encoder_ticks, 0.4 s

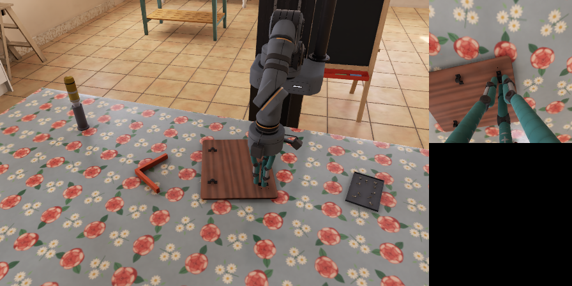R joints -22 21 46 82 -17 61 26, 639 61 50, -1 -1 -100, 66 75 -1, 14. Torso joints 672. Base. Camera 1396 161 766, -76 -25 -60, -31 95 -1
1800,2289,2573,2984,1858,2741,2347,14,672,0,0,2048

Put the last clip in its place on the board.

1797,2296,2580,2997,1870,2713,2351,11,672,0,0,2048
